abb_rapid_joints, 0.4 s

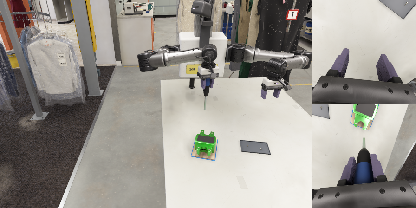R joints 102 20 -81 99 103 -101 66, 472 -23 339, 1 0 -100, 27 -96 0, 31. L joints 89 72 -80 125 95 -97 63, 401 342 239, 0 0 -100, 17 -99 0, 62. Torso joints 265. Base. Camera 1588 -219 878, -86 -6 -50, -5 100 -3
T_ROB_R: MoveAbsJ [101.8,20.2,-80.8,99.4,103.0,-100.9,65.8], vmax, fine, tool0;
T_ROB_R: g_MoveTo 31.1;
T_ROB_L: MoveAbsJ [89.1,72.2,-80.1,125.4,95.2,-97.5,63.4], vmax, fine, tool0;
T_ROB_L: g_MoveTo 62.4;
Set_torso [265.2];
Set_base [0.0,0.0,0.0];

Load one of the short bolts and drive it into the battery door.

T_ROB_R: MoveAbsJ [101.9,20.1,-80.8,99.2,103.1,-101.0,65.6], vmax, fine, tool0;
T_ROB_R: g_MoveTo 0.0;
T_ROB_L: MoveAbsJ [89.1,72.1,-80.1,125.4,95.1,-97.4,63.5], vmax, fine, tool0;
Set_base [-2.2,28.2,-6.3];
